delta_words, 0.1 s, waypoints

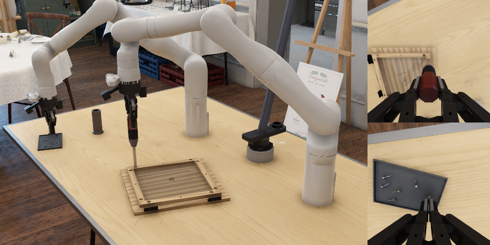R -565 779 1888, 0 100 0, -47 0 88, 2. L -188 618 1559, 1 100 -1, -26 2 97, 32. Camera 821, -1 37 93, 100 2 0

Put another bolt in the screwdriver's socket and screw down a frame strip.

R right 16 up 28 near 16 tipnear 3 ccw 4 tipright 2 close 1 L up 6 near 1 tipaway 0 close 10
